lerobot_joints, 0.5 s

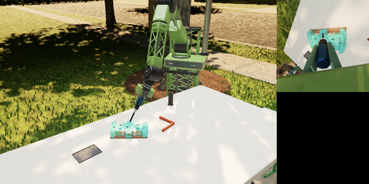R joints 0 52 103 -53 29 20, 899 -99 943, 12 -39 -91, -44 81 -40, 28. Torso joints 786. Base. Camera 2141 420 1641, -84 -35 -41, -37 93 -2
{"j1.pos": 0.5, "j2.pos": 51.6, "j3.pos": 102.8, "j4.pos": -53.0, "j5.pos": 29.1, "j6.pos": 20.3, "grip.pos": 27, "t1.pos": 786.1, "forward.pos": 0.0, "left.pos": 0.0, "turn_left.pos": 0.0}

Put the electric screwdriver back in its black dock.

{"j1.pos": 0.8, "j2.pos": 50.0, "j3.pos": 103.9, "j4.pos": -49.1, "j5.pos": 27.9, "j6.pos": 15.3, "grip.pos": 14, "t1.pos": 786.2, "forward.pos": 0.0, "left.pos": 0.1, "turn_left.pos": 0.0}
